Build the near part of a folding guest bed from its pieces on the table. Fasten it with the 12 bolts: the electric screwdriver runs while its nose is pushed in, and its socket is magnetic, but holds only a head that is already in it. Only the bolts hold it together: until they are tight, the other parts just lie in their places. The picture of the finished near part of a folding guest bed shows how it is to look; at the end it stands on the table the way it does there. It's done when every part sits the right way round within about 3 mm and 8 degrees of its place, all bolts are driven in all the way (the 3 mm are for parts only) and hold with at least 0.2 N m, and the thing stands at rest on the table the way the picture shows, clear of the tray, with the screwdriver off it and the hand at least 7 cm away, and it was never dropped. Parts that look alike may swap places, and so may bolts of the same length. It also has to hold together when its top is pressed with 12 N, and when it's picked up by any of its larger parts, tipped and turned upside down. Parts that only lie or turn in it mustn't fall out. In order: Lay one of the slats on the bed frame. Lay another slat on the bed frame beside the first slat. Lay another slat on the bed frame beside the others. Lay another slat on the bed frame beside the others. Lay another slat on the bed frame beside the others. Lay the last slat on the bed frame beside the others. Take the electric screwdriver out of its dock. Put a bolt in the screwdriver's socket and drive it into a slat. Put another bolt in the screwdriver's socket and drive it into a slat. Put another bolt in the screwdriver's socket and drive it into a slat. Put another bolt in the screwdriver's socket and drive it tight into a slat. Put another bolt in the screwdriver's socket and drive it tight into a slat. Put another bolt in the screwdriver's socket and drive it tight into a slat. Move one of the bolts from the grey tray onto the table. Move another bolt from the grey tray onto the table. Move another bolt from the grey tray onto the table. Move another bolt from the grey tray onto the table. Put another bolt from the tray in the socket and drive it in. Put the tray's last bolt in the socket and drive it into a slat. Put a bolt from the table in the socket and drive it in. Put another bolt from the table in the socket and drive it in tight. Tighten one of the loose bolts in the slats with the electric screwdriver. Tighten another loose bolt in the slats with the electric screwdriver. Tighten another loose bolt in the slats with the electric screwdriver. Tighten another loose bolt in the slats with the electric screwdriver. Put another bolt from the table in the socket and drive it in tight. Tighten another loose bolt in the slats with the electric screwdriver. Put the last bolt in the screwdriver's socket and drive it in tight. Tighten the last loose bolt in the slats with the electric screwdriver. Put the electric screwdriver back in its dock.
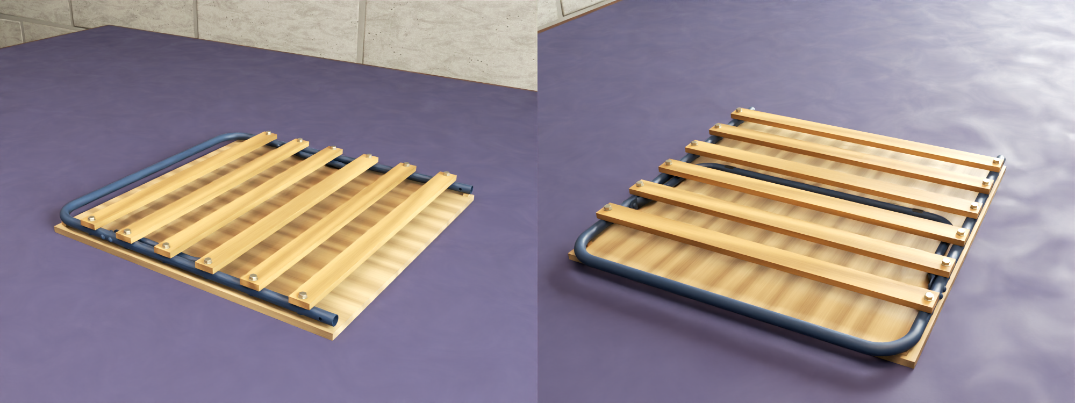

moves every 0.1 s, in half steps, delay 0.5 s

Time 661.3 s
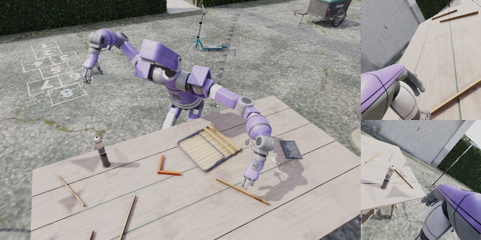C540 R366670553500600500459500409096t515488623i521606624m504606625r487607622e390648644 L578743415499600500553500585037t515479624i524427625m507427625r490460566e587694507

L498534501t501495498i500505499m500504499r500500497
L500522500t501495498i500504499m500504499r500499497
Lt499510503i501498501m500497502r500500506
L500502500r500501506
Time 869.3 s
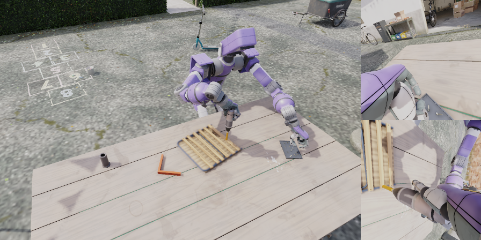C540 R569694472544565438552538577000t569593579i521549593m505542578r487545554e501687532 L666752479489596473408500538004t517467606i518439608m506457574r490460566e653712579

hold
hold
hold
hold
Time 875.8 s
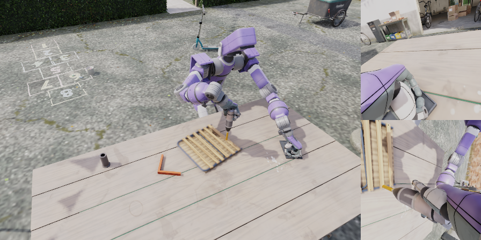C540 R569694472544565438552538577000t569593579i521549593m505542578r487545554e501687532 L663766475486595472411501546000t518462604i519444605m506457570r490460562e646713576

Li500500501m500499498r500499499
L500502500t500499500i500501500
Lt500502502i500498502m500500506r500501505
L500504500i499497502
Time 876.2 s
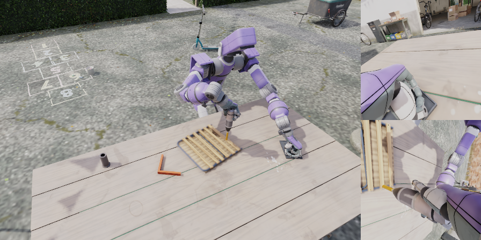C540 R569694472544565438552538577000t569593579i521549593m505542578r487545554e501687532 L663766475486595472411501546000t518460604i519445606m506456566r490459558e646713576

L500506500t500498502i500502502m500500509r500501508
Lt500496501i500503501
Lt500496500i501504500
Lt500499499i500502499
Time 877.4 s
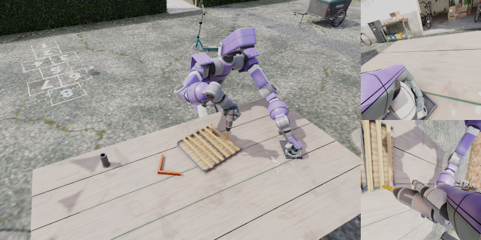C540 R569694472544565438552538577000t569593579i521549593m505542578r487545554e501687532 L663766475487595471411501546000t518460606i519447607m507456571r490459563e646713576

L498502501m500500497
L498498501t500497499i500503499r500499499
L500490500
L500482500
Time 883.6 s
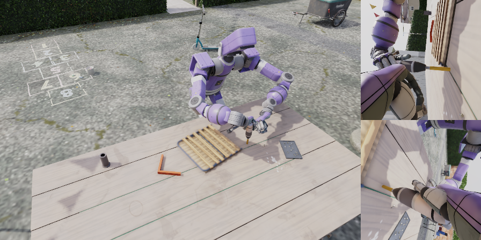C540 R607725488575561476518516597000t569593579i521548593m505542578r487545554e523706529 L621744503508554416593527526000t518459606i520448607m507456568r490458560e685705606

L473544508490544483500
L474544497492532488500
L474542483495520494500
L480536476498510496500
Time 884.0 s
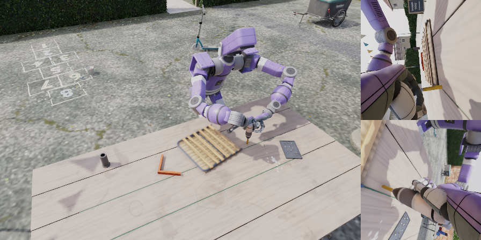C540 R607725488575561476518516597000t569593579i521548593m505542578r487545554e523706529 L613748509479548415598513483000t518459606i520448607m507456568r490458560e683694600

L484528476
L489520481
L492514488
hold
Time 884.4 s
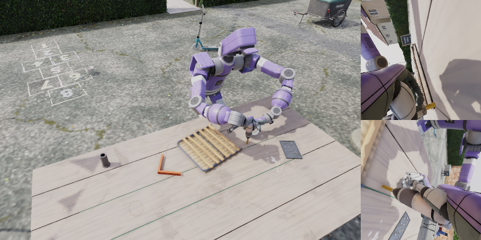C540 R607725488575561476518516597000t569593579i521548593m505542578r487545554e523706529 L606757511459545421589501455000t518459606i520448607m507456568r490458560e676698592

L499502498
hold
hold
hold
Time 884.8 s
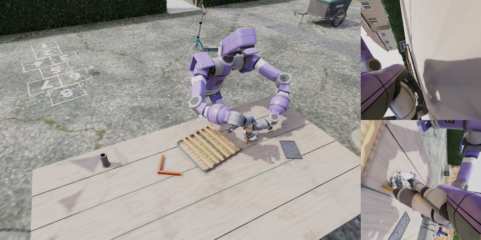C540 R607725488575561476518516597000t569593579i521548593m505542578r487545554e523706529 L603762506457546422588500452000t518459606i520448607m507456568r490458560e671701588

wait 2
L500502500
hold
L500502500
L500502500
L500504500
hold
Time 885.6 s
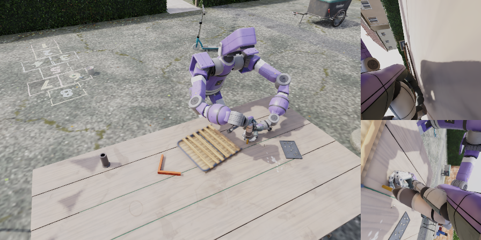C540 R607725488575561476518516597000t569593579i521548593m505542578r487545554e523706529 L603763506458546422588500453000t518459606i520448607m507456568r490458560e671702588

L500502500
L500502500
L498502501
L498502501
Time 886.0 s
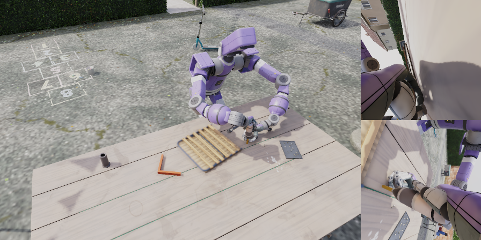C540 R607725488575561476518516597000t569593579i521548593m505542578r487545554e523706529 L603764505458546422588500453000t518459606i520448607m507456568r490458560e671702588

L500500500
hold
hold
hold
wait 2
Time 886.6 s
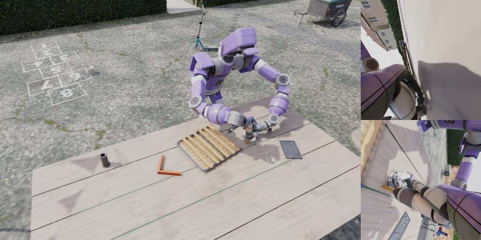C540 R607725488575561476518516597000t569593579i521548593m505542578r487545554e523706529 L603764505458546422588500453000t518459606i520448607m507456568r490458560e671702588

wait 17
R500500500
hold
R500502500
R498502501
R498502501
hold
R501500502
R501502502
hold
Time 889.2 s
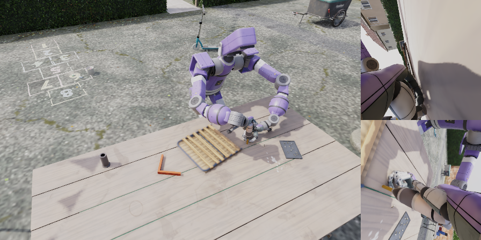C540 R607725488575561476518516597000t569593579i521548593m505542578r487545554e523706529 L603764505458546422588500453000t518459606i520448607m507456568r490458560e671702588

R498500501
R498500501
R497502499
R500502500
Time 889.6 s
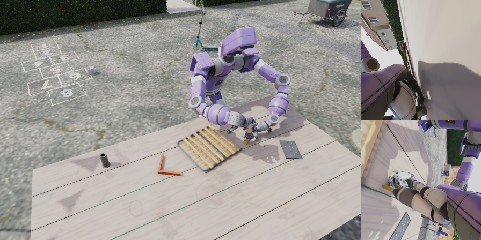C540 R607726488575561476518516597000t569593579i521548593m505542578r487545554e523707529 L603764505458546422588500453000t518459606i520448607m507456568r490458560e671702588

R500502500
R500498500
hold
Rr500501497
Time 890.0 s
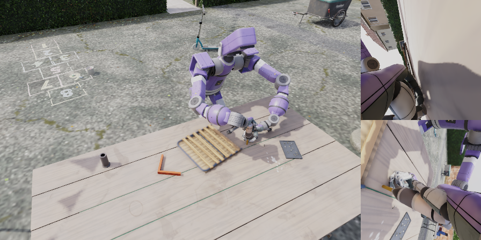C540 R607727488575561476518516597000t569593579i521548593m505542578r487545554e523707529 L603764505458546422588500453000t518459606i520448607m507456568r490458560e671702588

hold
hold
hold
hold
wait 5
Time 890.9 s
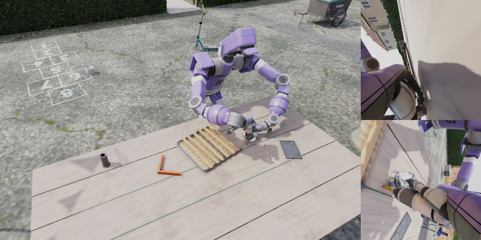C540 R607727488575561476518516597000t569593579i521548593m505542578r487545554e523707529 L603764505458546422588500453000t518459606i520448607m507456568r490458560e671702588

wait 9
R501492502
R501482502
R502472504
R505468506
R510470511499500503500
R512474516
R515478517499498503500
R514482515499498503500
R510490511
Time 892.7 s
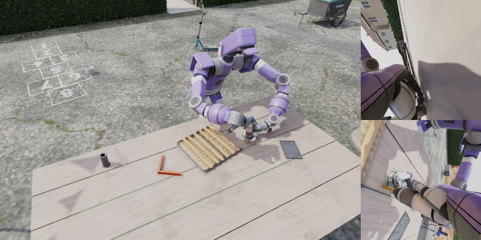C540 R607723489575561476518516597000t569593579i521548593m505542578r487545554e523705529 L603764505458546422588500453000t518459606i520448607m507456568r490458560e671702588

R503494507
hold
hold
hold
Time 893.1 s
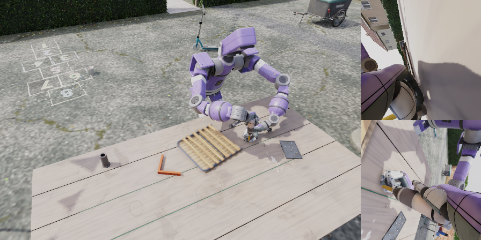C540 R610718492575562476517517597000t569593579i521548593m505542578r487545554e525704528 L603764505458546422588500453000t518459606i520448607m507456568r490458560e671702588

hold
hold
hold
hold
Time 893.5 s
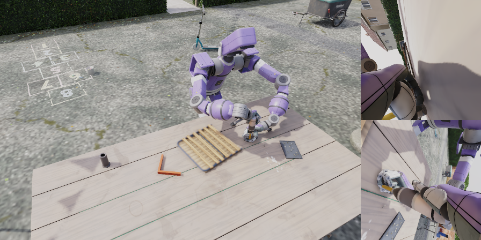C540 R611717493575562476517517597000t569593579i521548593m505542578r487545554e525704528 L603764505458546422588500453000t518459606i520448607m507456568r490458560e671702588

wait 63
R499498498
R495494489 L501498502t500501500i500499500m500500501r500501502
R491490480499502503500 L502496504t499502500i499497501m499500504r500501504
R483486468499504503500 L503492507t500508501i499492501m499500506r500501505
R476482458502506504500 L506488513t500503501i499496501r500501504
R463480449502512504500 L510482517t500506500i499495500m500500502
R454480445503518505500 L513478523t500503500r500500501
R441480437503522507500 L512476525
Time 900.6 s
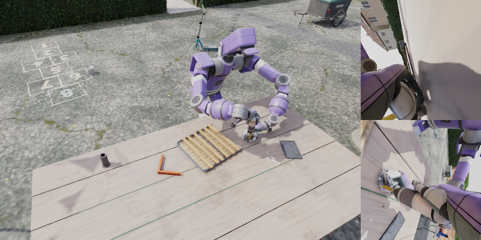C540 R610717490574562475518518597000t569593579i521548593m505542578r487545554e525702528 L603764506458546422588500453000t518460606i519447607m507456570r490459562e671702588

R435478433503524507500 L512474525
R434478436503526507500e490460498 L511474523
R437478437503526507500r501501497 L511476523
R438478439503524507500 L510480522
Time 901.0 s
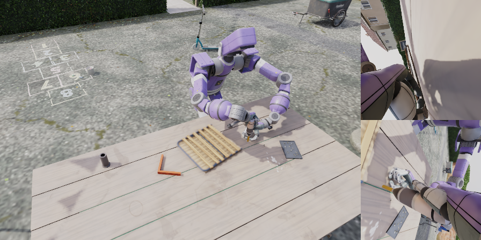C540 R603713480571564470525517595000t569593579i521548593m505542578r487545554e526698527 L605760509458546422588500453003t518466606i518440608m506456574r490460566e675699591

R441480442503524505500 L510484517
R453484453501520506500
R464488462501516506500 L501496502
R476492478500512504500e559438507
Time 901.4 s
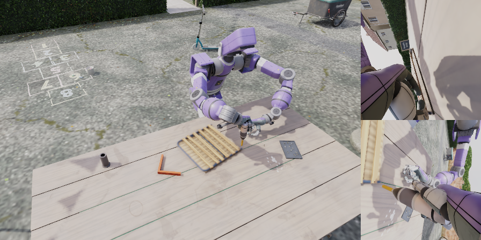C540 R588709466562567460541516590000t569593579i521548593m505542578r487545554e525690526 L608755514458546422588500453004t518467606i518439608m506456574r490460566e680695596

Ri500497493
hold
hold
hold
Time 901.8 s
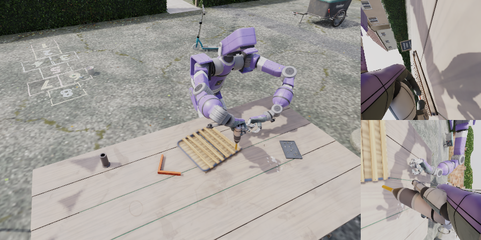C540 R577706455554570453553516583000t570593579i521548593m505542578r487545554e533678526 L609753516458546422588500453004t518467606i518439608m506456574r490460566e682693598

hold
R498498501503500501500
hold
hold
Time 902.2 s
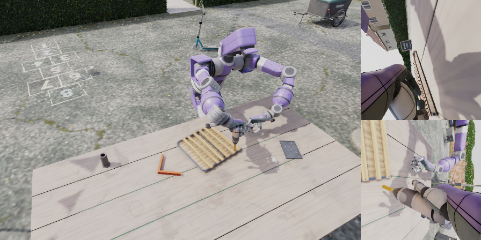C540 R576706454552570451555517582000t570593579i521548593m505542578r487545554e539672527 L609753516458546422588500453004t518467606i518439608m506456574r490460566e682693598

hold
hold
hold
hold
